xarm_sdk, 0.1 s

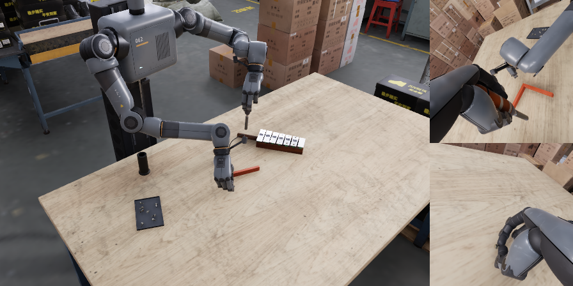R 611 -80 19, 20 16 -97, 47 -88 -5, 0, tips 18 40 107, 25 54 108, 6 44 66, -13 42 59. L 503 151 244, 0 0 -100, -50 87 0, 21, tips 16 -27 123, 25 -65 124, 6 -65 125, -14 -43 56. Base. Camera 1246 -891 991, -53 60 -59, 75 66 -1
right.set_servo_cartesian([611.1, -80.0, 19.4, -176.8, -14.5, 27.4])
right.set_gripper_position(0)
right.move_thumb(17.6, 40.3, 106.7)
right.move_index(24.5, 53.5, 108.5)
right.move_middle(5.6, 44.1, 65.7)
right.move_ring(-13.4, 42.1, 58.6)
left.set_servo_cartesian([503.0, 150.6, 244.0, 179.9, -0.2, -150.1])
left.set_gripper_position(189)
left.move_thumb(16.2, -27.2, 123.4)
left.move_index(25.2, -65.3, 123.7)
left.move_middle(5.6, -65.0, 124.7)
left.move_ring(-13.5, -42.6, 56.5)
base.move(0.0, 0.0, 0.0)

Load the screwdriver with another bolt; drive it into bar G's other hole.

right.set_servo_cartesian([634.6, -74.2, 43.7, -173.5, -19.4, 30.5])
right.move_thumb(17.7, 42.1, 106.1)
right.move_index(24.6, 50.8, 107.1)
right.move_ring(-13.5, 42.1, 58.7)
left.set_servo_cartesian([505.2, 139.3, 245.9, 179.9, -0.2, -149.1])
left.set_gripper_position(57)
left.move_thumb(20.0, -58.1, 111.5)
left.move_index(25.2, -51.2, 118.9)
left.move_middle(4.6, -48.9, 117.7)
left.move_ring(-13.4, -42.3, 56.8)
